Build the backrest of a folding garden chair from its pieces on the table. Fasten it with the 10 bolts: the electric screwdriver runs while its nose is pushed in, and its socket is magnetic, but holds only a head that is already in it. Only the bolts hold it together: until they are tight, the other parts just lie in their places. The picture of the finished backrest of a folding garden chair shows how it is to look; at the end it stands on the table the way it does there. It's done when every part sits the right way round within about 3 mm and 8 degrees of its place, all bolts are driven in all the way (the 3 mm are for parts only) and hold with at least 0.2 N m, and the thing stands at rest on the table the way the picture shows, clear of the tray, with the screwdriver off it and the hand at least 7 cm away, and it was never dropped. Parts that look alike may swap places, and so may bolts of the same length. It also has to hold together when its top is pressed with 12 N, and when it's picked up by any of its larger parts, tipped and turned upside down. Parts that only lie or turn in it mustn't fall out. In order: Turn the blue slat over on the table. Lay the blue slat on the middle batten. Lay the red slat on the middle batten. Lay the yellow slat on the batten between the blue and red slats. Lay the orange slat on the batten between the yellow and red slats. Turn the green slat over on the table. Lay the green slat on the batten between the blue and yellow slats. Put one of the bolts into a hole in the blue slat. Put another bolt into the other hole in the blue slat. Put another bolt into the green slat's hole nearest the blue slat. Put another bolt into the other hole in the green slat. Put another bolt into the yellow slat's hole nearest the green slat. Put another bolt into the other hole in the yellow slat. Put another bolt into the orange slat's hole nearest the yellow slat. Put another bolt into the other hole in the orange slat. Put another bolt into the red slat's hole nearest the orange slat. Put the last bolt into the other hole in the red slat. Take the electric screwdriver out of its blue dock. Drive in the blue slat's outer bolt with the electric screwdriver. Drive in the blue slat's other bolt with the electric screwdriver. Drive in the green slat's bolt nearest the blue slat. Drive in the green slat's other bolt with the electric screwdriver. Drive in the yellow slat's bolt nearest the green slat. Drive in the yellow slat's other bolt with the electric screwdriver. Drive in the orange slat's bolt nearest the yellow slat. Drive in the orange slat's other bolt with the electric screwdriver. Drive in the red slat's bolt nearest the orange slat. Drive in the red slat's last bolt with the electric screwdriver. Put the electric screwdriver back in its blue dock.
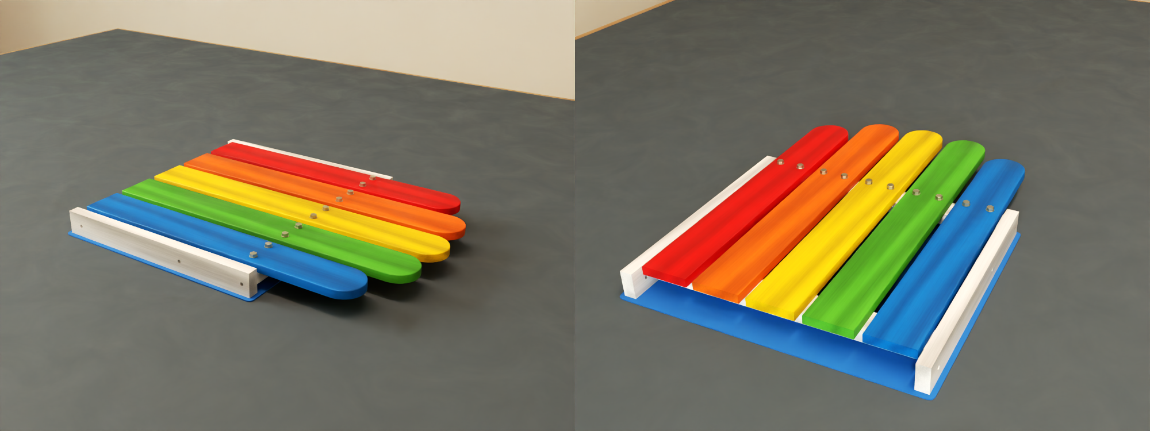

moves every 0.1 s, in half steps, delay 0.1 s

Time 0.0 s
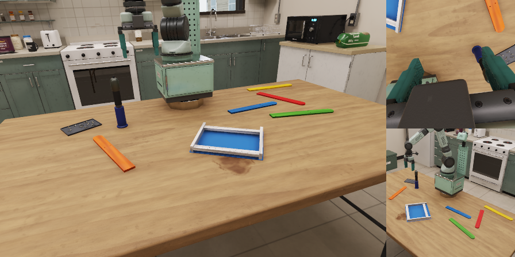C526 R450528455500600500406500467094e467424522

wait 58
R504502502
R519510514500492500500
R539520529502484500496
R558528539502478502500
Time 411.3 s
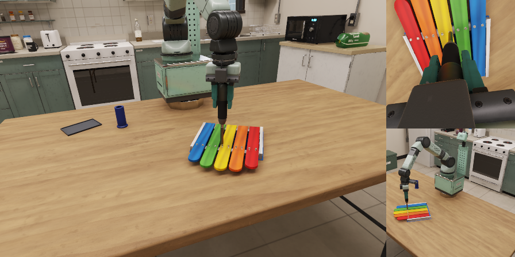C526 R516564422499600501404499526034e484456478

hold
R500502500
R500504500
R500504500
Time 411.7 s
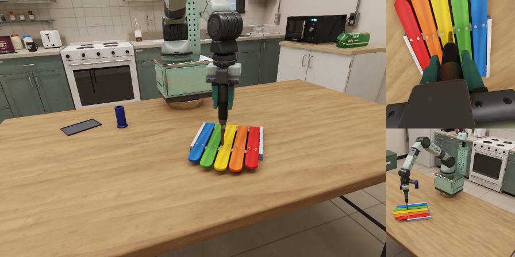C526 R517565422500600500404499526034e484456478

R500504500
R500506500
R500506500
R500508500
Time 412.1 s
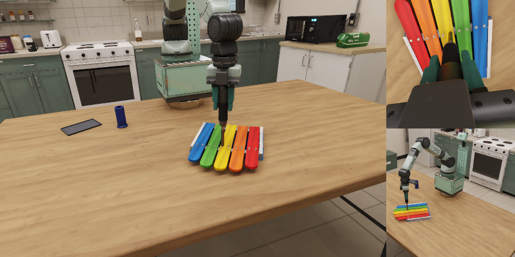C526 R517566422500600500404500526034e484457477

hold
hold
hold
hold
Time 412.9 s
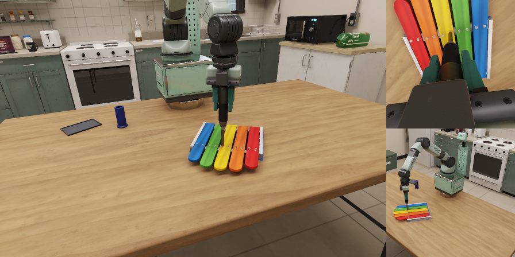C526 R517566422499600500404499526034e485457477

R500512500
R500512500
hold
R500512502
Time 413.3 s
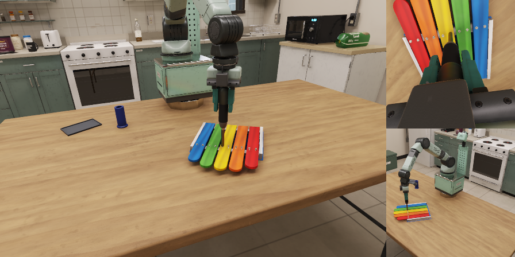C526 R517567422499600501404499526034e485458477

hold
hold
hold
hold
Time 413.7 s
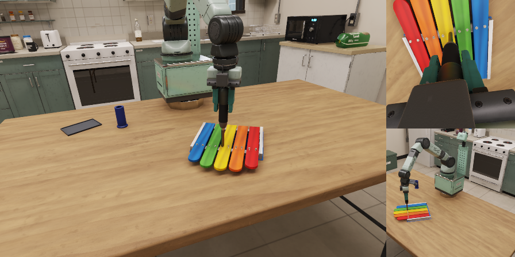C526 R517567422499600501404499526034e485458477

hold
hold
hold
hold
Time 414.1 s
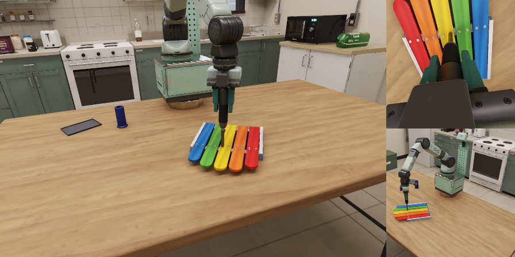C526 R517567422499600501404499526034e485458477

hold
hold
hold
hold
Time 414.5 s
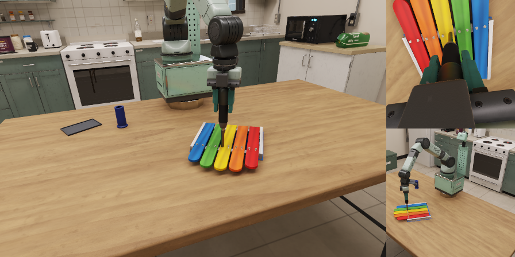C526 R517567422499600501404499526034e485458477

hold
R500510500
hold
hold
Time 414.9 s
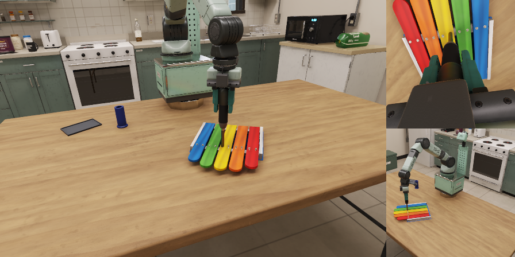C526 R517567422499600501404499526034e485458476

R498510502
hold
R500510500
R500510500
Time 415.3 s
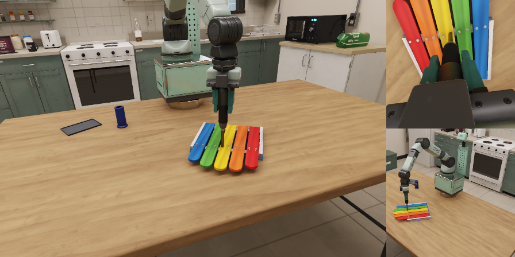C526 R517567422500600501404499526034e485458476

hold
R500512502
hold
R502510502
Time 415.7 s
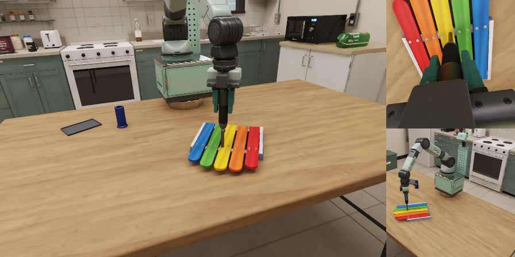C526 R517568422499600501404499526034e485458476

hold
R500508502
hold
hold
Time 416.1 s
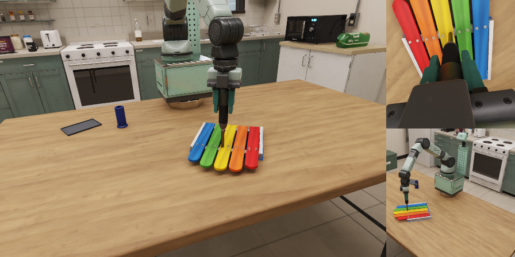C526 R517568422499600500404499526034e485458476

hold
hold
hold
hold
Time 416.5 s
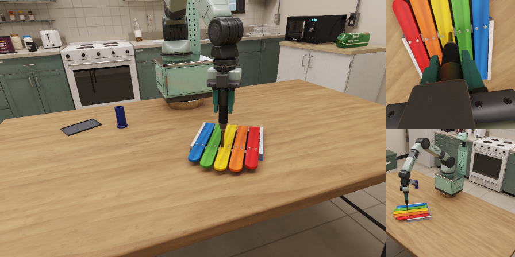C526 R517568422499600500404499526034e485458476

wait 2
R500504502
R502480500
R502460500
R508468499
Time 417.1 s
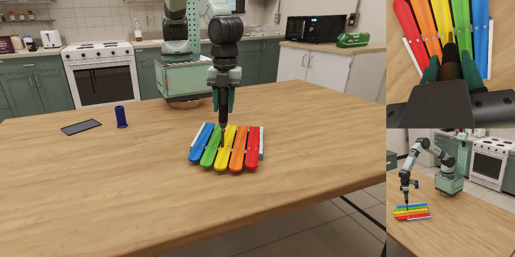C526 R517565422499600500404499526034e485456478

R510492497
R512502495
R508504495
hold
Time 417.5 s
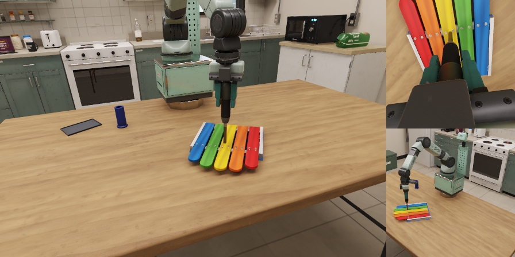C526 R519563421500600501404499526034e486456478

hold
hold
hold
hold
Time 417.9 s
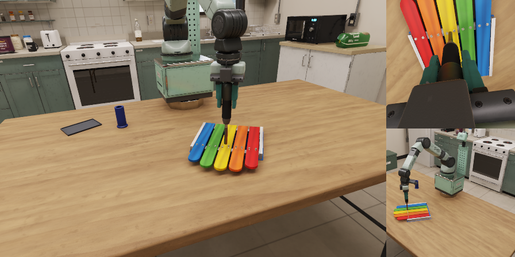C526 R519563421500600500404499526034e486456478

hold
R502498498
R504500498
R506500499
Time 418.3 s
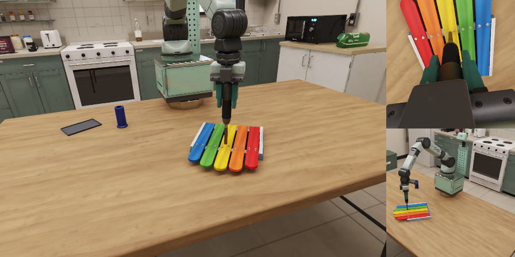C526 R520563421500600500404499526034e486457477

R508500499
R508500499
R508502499
R506502499
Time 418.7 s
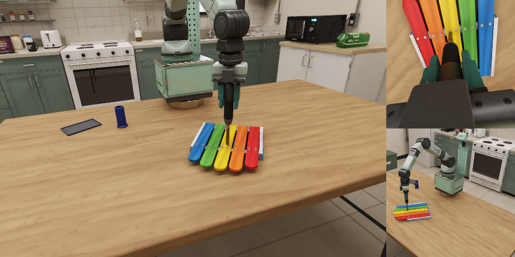C526 R521564421500600501404499526034e487458477

R504502500
R502502500
R500502502
R498504502
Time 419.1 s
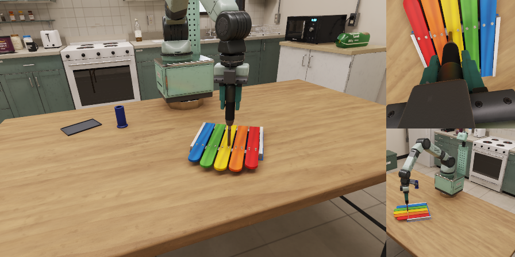C526 R522565421500600500404499526034e488458477

R498506500
R500506500
R500504502
R500506502
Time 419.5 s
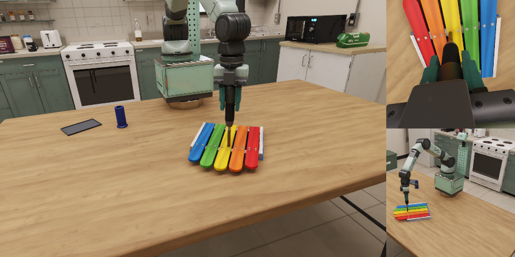C526 R522565421499600500404499526034e488458477

R500508500
hold
hold
hold
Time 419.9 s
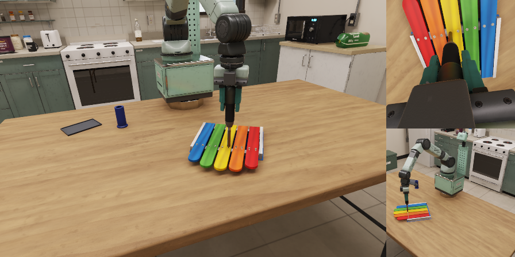C526 R522566421499600500404499526034e488459476

hold
hold
R498506502
R498510500
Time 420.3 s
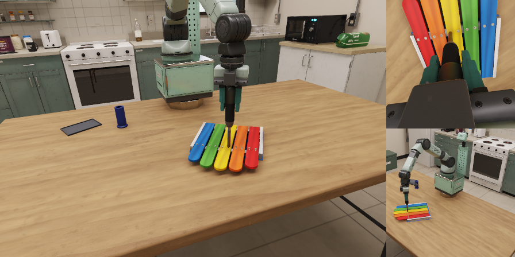C526 R522566421499600500404499526034e488459476

R498512500
R498512500
R500512502
R500512502
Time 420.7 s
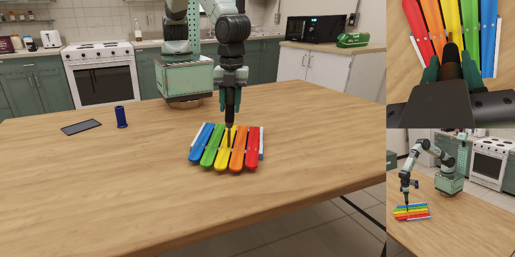C526 R522567420500600501404500526034e488459476

hold
hold
hold
hold
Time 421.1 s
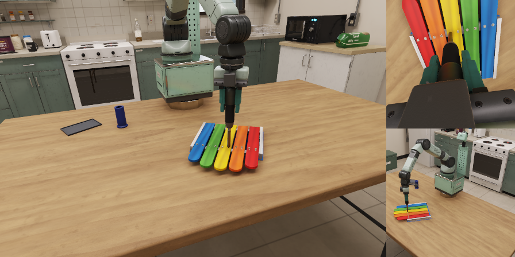C526 R522567421499600500404499526034e488459476

hold
R500510500
hold
hold
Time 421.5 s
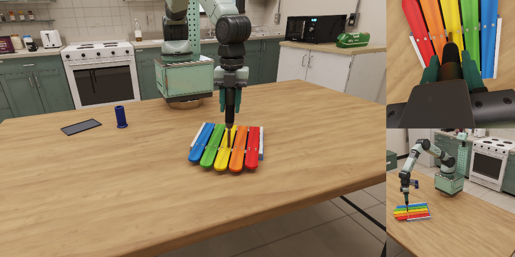C526 R522567420499600501404499526034e488459476

R500510502
hold
hold
hold
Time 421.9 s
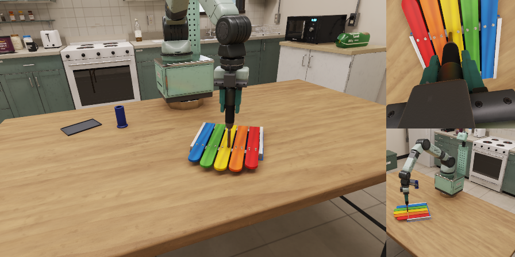C526 R522567421499600500404499526034e488459476

hold
hold
R500510502
hold
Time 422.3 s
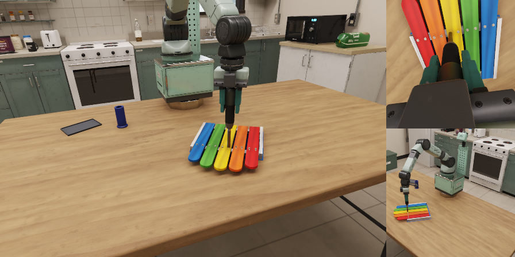C526 R522567421499600500404499526034e488459476

R500512500
hold
hold
hold
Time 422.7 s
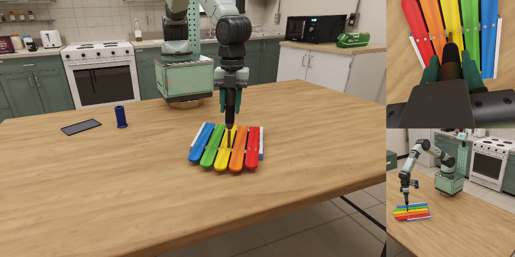C526 R522567420499600501404499526034e488460476

hold
hold
R500512500
hold
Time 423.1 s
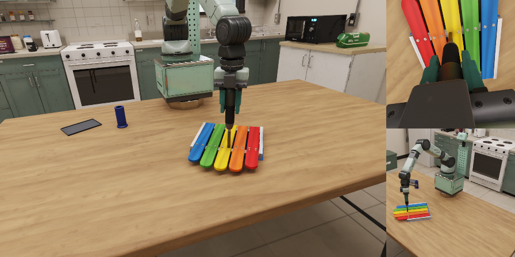C526 R522568420499600501404499526034e488460476

hold
hold
hold
hold
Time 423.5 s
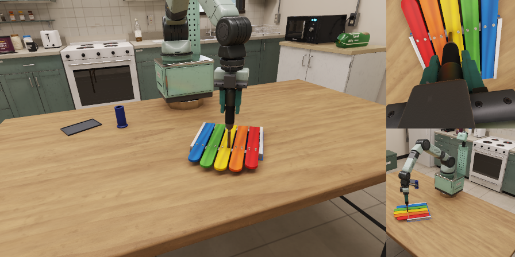C526 R522568420499600501404499526034e488460476

hold
R498510500
hold
hold
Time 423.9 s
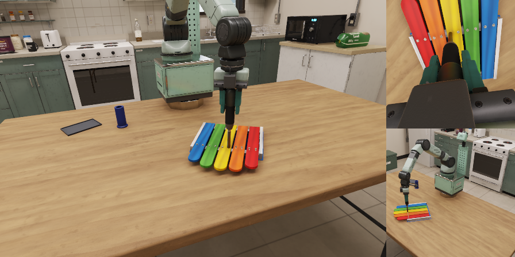C526 R522568420499600501403499526034e488460476

hold
R500510500
hold
R498496500
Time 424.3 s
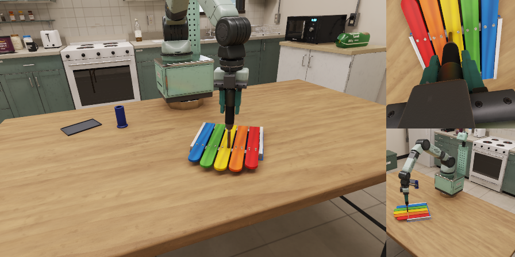C526 R522568420499600501403499526034e488460476

R498468502
R500460502e489480511
R508476497
R513500493
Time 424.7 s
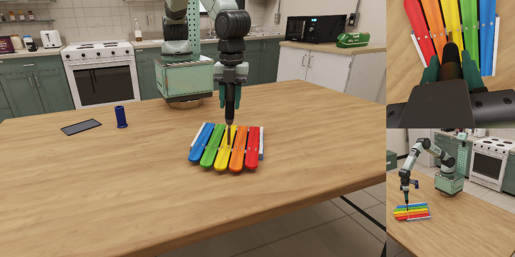C526 R522562421500600500404499526034e487457477

R516506495
R510502497
hold
hold
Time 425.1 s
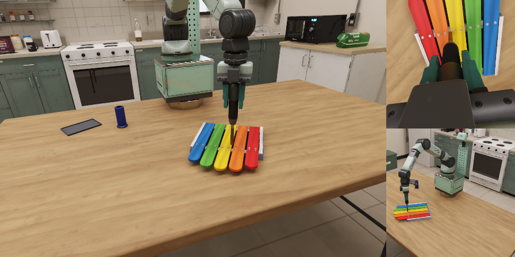C526 R524563420499600501404499526034e488459476

hold
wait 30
R502500498
R506500497
R508498497
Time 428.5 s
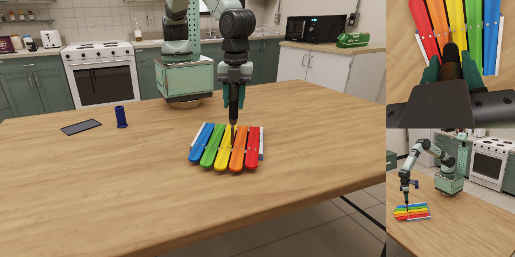C526 R525564419500600501404499526034e489459476

R510498499
R510500499
R510500499
R506502499
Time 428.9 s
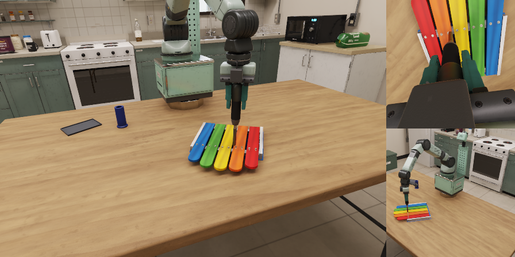C526 R527564419499600501404499526034e490460476

R504502500
R502502498
R502502498
R500504500
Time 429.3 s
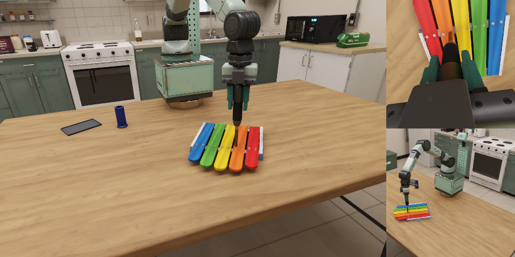C526 R528565419500600501404499526034e491461475

R502504502
R500508502
R500510502
R500506502
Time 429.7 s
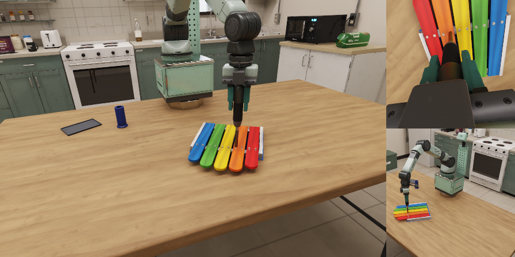C526 R528566419499600500404499526034e491461475

R500506500
hold
hold
hold
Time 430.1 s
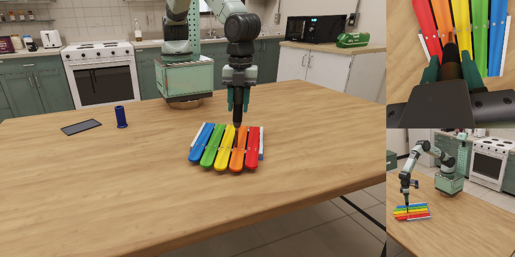C526 R528566419499600501404499526034e491461475

hold
hold
R500506502
R498510502
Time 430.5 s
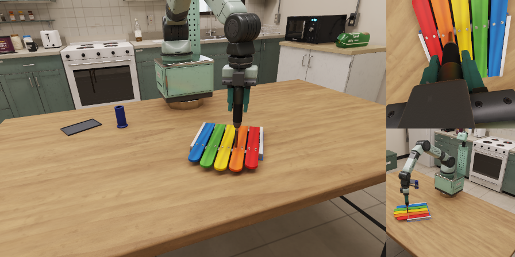C526 R528566419499600501404499526034e491461475

R498512502
R498512500
hold
hold
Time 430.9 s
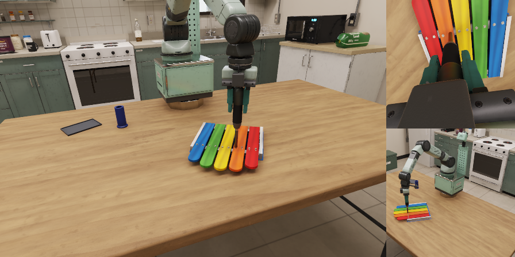C526 R528567419500600501404499526034e491462475

hold
R500510502
hold
hold
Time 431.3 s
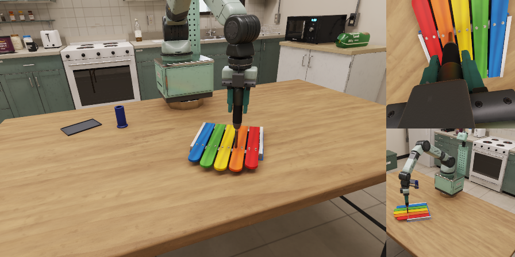C526 R528567419499600501404499526034e491462475

R500510500
hold
hold
R498510502
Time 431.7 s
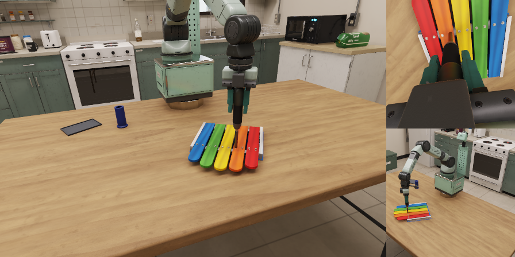C526 R528567419499600501404499526034e491462475

hold
hold
hold
hold
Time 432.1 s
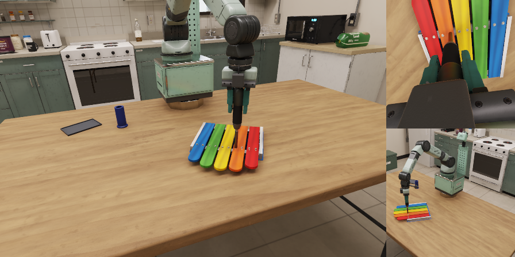C526 R528567419500600501404499526034e491462475

hold
R500510502
hold
hold
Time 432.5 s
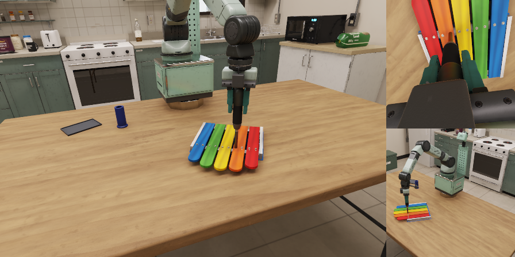C526 R528567419499600501404499526034e491462475

hold
hold
R498510502
R498510500
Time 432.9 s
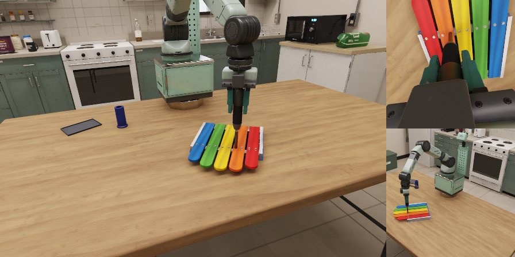C526 R528567419500600500404499526034e491462475

hold
R500510500
R500510502
hold
